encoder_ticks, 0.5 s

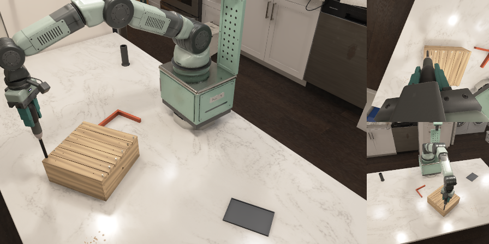R joints -3 55 -8 53 7 73 43, 638 -27 276, -1 1 -100, -73 -69 0, 34. Camera 762 914 913, -48 -62 -62, -79 61 0
2011,2674,1961,2647,2128,2884,2542,34

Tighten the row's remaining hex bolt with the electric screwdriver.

2009,2676,1960,2656,2128,2871,2542,0
